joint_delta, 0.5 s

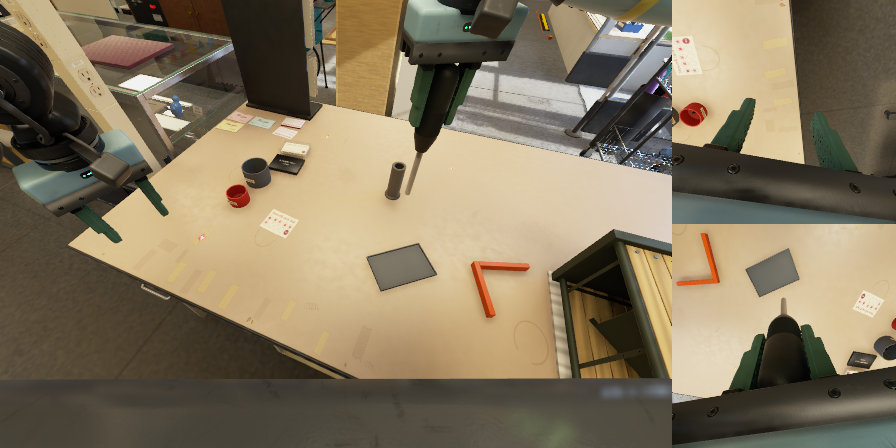R joints 133 28 -85 87 106 -104 55, 513 -134 388, 1 1 -100, -11 99 1, 36. L joints 103 61 -64 119 -86 108 -75, 421 300 272, 0 1 -100, -73 68 1, 60. Torso joints 434. Base. Head 0 52. Camera 174 -1 578, 62 0 -79, 0 -100 0

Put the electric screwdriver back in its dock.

R502503501504501499502490 L501500501503502501504500 B521560635
